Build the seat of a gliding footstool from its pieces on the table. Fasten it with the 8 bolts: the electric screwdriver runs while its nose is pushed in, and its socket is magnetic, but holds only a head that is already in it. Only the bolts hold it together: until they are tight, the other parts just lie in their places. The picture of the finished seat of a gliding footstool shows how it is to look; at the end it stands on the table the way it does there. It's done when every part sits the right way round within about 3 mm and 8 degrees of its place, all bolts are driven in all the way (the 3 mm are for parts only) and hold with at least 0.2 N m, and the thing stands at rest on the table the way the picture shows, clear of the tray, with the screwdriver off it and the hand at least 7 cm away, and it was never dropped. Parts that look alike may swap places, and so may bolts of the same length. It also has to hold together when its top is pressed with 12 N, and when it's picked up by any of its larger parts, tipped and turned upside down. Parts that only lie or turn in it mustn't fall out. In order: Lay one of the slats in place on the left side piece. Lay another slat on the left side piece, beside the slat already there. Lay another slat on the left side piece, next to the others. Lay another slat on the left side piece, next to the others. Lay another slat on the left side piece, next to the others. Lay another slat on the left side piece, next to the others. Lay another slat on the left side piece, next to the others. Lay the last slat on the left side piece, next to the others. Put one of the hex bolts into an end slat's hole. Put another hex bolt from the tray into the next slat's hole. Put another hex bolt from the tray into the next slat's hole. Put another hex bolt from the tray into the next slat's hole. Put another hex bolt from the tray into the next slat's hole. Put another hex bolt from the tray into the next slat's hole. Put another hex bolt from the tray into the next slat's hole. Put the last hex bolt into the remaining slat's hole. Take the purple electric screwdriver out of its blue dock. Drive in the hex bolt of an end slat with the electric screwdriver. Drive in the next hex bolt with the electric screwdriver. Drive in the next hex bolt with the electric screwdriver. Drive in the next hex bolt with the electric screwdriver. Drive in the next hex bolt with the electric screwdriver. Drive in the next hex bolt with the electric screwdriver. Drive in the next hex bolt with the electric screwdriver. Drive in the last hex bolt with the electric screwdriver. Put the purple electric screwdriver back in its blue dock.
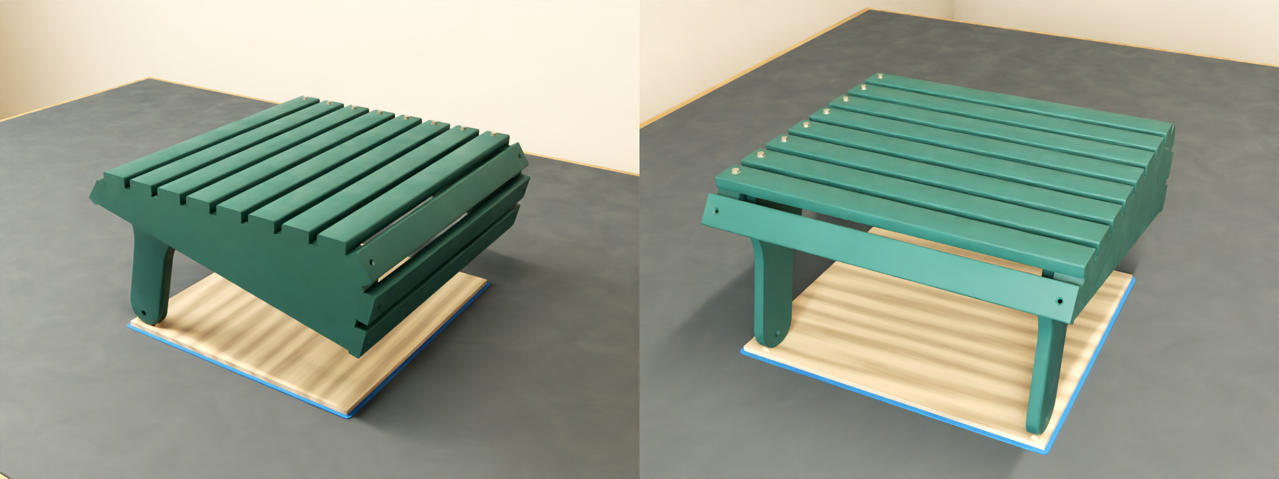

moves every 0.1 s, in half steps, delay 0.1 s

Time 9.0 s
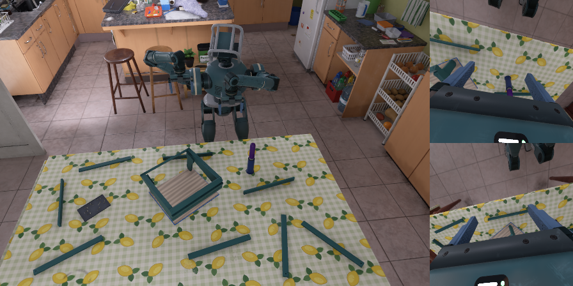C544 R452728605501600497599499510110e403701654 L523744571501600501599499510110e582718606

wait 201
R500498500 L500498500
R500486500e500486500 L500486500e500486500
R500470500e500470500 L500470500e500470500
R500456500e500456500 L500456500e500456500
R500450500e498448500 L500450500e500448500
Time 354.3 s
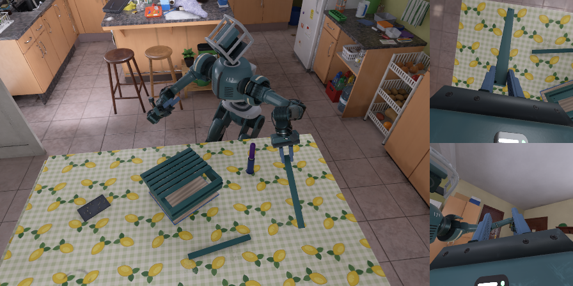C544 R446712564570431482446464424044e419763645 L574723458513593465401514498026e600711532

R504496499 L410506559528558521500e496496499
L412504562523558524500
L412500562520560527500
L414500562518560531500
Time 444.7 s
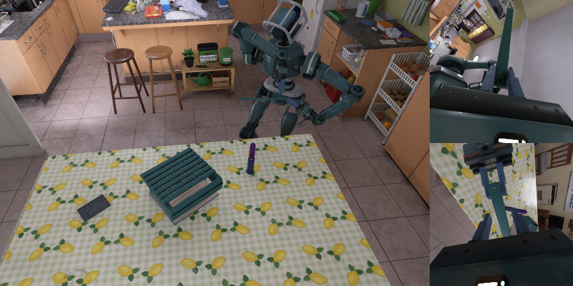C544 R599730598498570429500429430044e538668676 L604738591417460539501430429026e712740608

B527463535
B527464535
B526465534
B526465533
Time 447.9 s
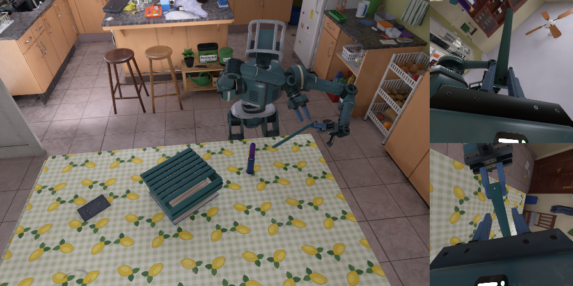C544 R619730537541570441542429444044e523668560 L628737534410460481543430443026e703740612

hold
hold
hold
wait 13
R500504498
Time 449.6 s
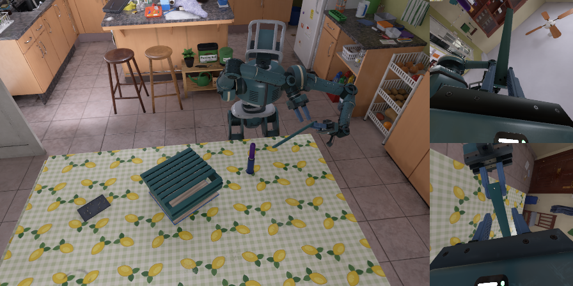C544 R619730536541570442542429444044e523668560 L628738534410460481543430443026e703740612

R506514491
R509524486
R509524486
R509520488
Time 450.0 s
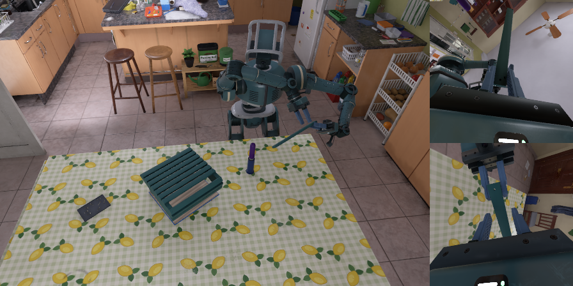C544 R620733534541570442542429444044e525670559 L628738534410460481543430443026e703740612

R507516489
R507512489
R503508495
hold
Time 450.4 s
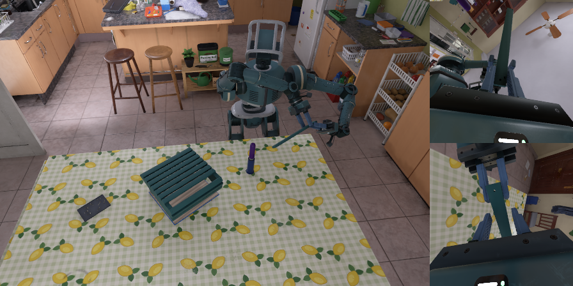C544 R622736532541570441542429444044e527672557 L628738534410460481543430443026e703740612

R500500500
R500500500500500500460
R500500500500500500460
R500500500500500500463
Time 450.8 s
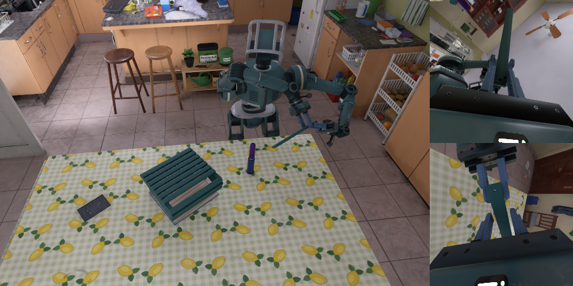C544 R622737532541570442542429444033e527672557 L628738534410460481543430443026e703740612

hold
hold
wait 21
L500500500500500500520
hold
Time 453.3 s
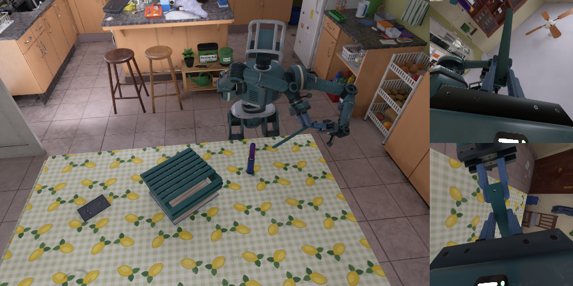C544 R622737532541570441542429444026e527672557 L628738534410460481543430443026e703740612

hold
hold
hold
hold
R497496503 L504502501
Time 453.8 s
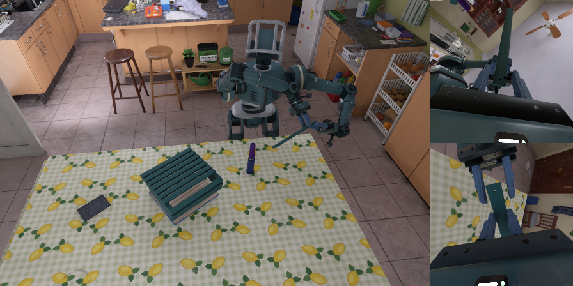C544 R622737532541570442542429444026e527672557 L628738534410460481543430443046e703740612

R490486510 L514506503
R477480511 L525510506
R458490496497504503500 L535516508
R439504478497506505500 L539518507
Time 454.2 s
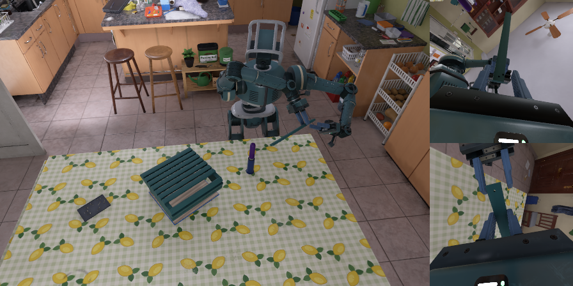C544 R618734533541570441542429444026e524671558 L632739535410460481543430443046e703740614

R423514462496506509500e447496498 L534514506
R412520453497506512500 L522508503
R411524449499508512500 L510504502
R409526448503508515500e443508497
